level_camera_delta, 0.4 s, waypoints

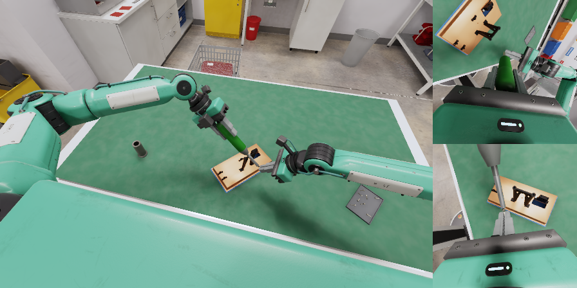R 175 602 308, -54 80 26, 43 0 90, 2. L 41 472 370, 65 71 -28, 70 -70 -17, 33. Base. Camera 767, 0 82 57, 100 0 0

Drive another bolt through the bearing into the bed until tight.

R497498501500500500498 L500499500500500500490 B500500500
